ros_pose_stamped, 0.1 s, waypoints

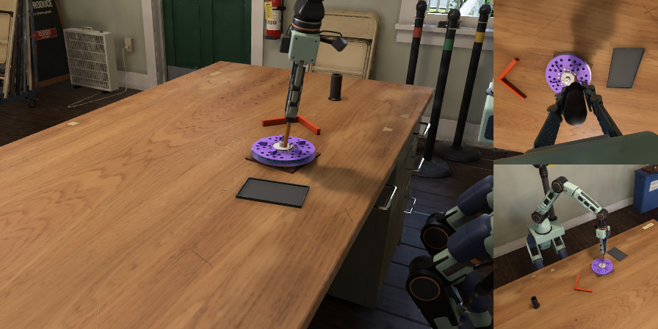R 514 295 159, 15 -5 -99, -42 90 -11, 32. Base. Camera 110 1312 509, 42 -81 -42, -89 -46 1
pose: {position: {x: 0.5136, y: 0.2948, z: 0.1587}, orientation: {x: -0.216, y: 0.973, z: -0.041, w: 0.068}}
gripper: {position: 0.0317}
base: {forward: 0.0000, left: 0.0000, turn_left: 0.000}

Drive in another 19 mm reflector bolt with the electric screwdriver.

pose: {position: {x: 0.5296, y: 0.2872, z: 0.1612}, orientation: {x: -0.221, y: 0.975, z: -0.002, w: 0.005}}
gripper: {position: 0.0000}
base: {forward: 0.0001, left: -0.0007, turn_left: 0.000}
